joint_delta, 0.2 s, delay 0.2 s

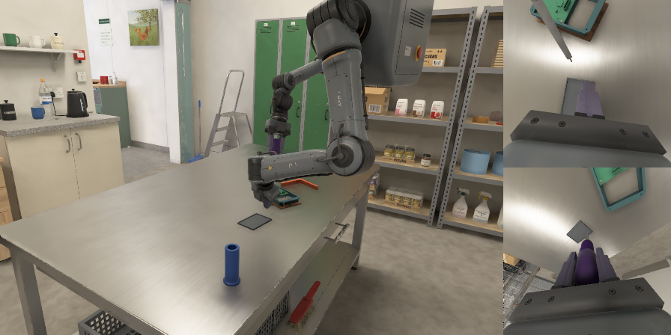R joints 77 21 -106 103 -52 -4 22, 357 31 245, -15 37 -92, -57 -79 -22, 34. L joints -25 8 4 102 -58 -42 141, 290 149 77, 24 -50 -83, -96 -2 -27, 0. Torso joints 596. Base. Camera -387 1042 561, 62 -73 -29, -76 -65 3

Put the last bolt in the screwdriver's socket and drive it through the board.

R546468459469480511372490 L497521433505597508322500 T504
